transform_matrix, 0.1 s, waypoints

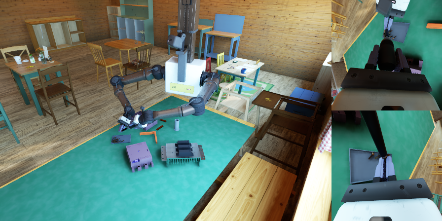R 513 -352 82, 84 -2 -54, 41 -63 66, 4. L 544 -212 193, -11 -76 -64, -42 62 -66, 37. Base. Camera 1535 409 1024, -80 -30 -53, -36 93 0
right matrix: 0.354 0.409 0.841 0.513 0.779 -0.627 -0.023 -0.352 0.518 0.664 -0.540 0.082; gripper: 0.004
left matrix: -0.901 -0.419 -0.112 0.544 -0.194 0.621 -0.760 -0.212 0.388 -0.663 -0.640 0.193; gripper: 0.037
base: 0.000 0.000 0.000

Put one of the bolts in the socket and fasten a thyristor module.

right matrix: 0.360 0.406 0.840 0.512 0.775 -0.632 -0.027 -0.350 0.520 0.660 -0.542 0.083
left matrix: -0.903 -0.413 -0.120 0.544 -0.183 0.620 -0.763 -0.212 0.389 -0.667 -0.636 0.195; gripper: 0.000
base: 0.000 0.001 0.001
